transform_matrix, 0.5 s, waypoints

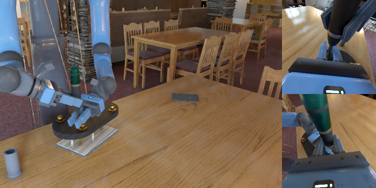R 528 -108 216, 11 88 -47, 99 -14 -4, 30. L 536 -123 138, 47 -83 -30, -87 -50 4, 19. Base. Camera 1291 -403 573, -74 55 -38, 58 81 3
right matrix: 0.100 0.989 0.110 0.528 0.457 -0.144 0.878 -0.108 0.884 -0.037 -0.466 0.216; gripper: 0.030
left matrix: 0.186 -0.865 0.465 0.536 -0.244 -0.499 -0.831 -0.123 0.952 0.041 -0.304 0.138; gripper: 0.019
base: 0.000 0.000 0.000

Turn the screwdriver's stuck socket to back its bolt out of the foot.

right matrix: 0.101 0.989 0.109 0.527 0.458 -0.144 0.877 -0.108 0.883 -0.039 -0.468 0.216; gripper: 0.000
left matrix: 0.157 -0.919 0.363 0.534 -0.264 -0.393 -0.881 -0.125 0.952 0.042 -0.304 0.139
base: 0.000 0.000 -0.001
